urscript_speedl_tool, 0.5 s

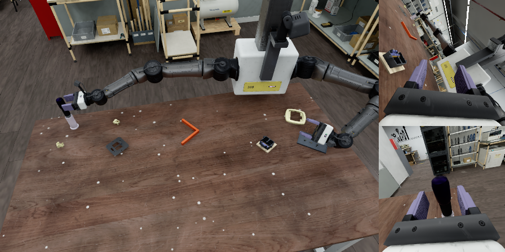R -674 876 946, -98 4 -19, -19 0 98, 62. L 544 896 768, -92 -21 35, 36 -79 49, 61. Base. Camera 1824, -2 75 66, 100 2 0

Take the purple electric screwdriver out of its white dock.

speedl(in_tool([0.000, 0.000, 0.032, -0.01, 0.00, 0.02]), a=5) # right
rq_move(86) # right
speedl(in_tool([0.000, 0.000, 0.000, 0.00, 0.00, 0.00]), a=5) # left
rq_move(90) # left
set_base([0.000, 0.000, 0.000])
